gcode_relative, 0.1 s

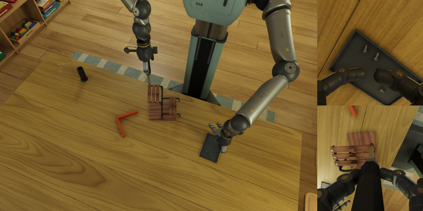R 437 -202 312, 3 8 -100, -93 -35 -6, 21, tips 0 -20 143, 23 77 145, 0 19 144, -23 78 145. L 559 252 39, -9 -5 -99, 86 50 -11, 9, tips 0 14 129, 23 -103 129, 0 -12 131, -23 -103 129. Base. Camera 1106 123 1143, -50 -20 -85, -37 93 0

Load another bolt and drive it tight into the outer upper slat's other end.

T1 G91 G1 X0.0 Y0.0 Z0.0 A0.0 B0.0 C0.0 S6.1
T2 G91 G1 X0.0 Y0.0 Z0.0 A0.0 B0.0 C0.0 S9.1
